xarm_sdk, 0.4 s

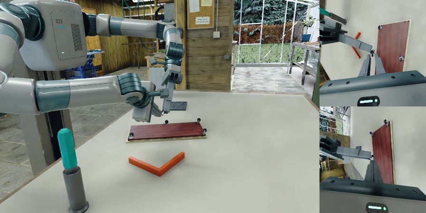R 593 -134 870, 0 82 -57, 0 -57 -82, 0. L 616 -99 874, 0 -58 -82, -50 71 -50, 16. Base. Camera 882 -897 1156, -33 89 -30, 94 33 -5
right.set_servo_cartesian([592.6, -134.5, 869.9, -125.0, 0.1, -0.1])
right.set_gripper_position(2)
left.set_servo_cartesian([615.6, -99.4, 873.9, -148.7, -16.9, -154.6])
left.set_gripper_position(107)
base.move(0.0, 0.0, 0.0)

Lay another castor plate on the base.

right.set_servo_cartesian([592.5, -134.4, 869.9, -125.0, 0.1, -0.1])
right.set_gripper_position(0)
left.set_servo_cartesian([615.3, -100.0, 873.9, -148.8, -16.9, -154.6])
left.set_gripper_position(0)
base.move(0.0, 0.1, 0.0)
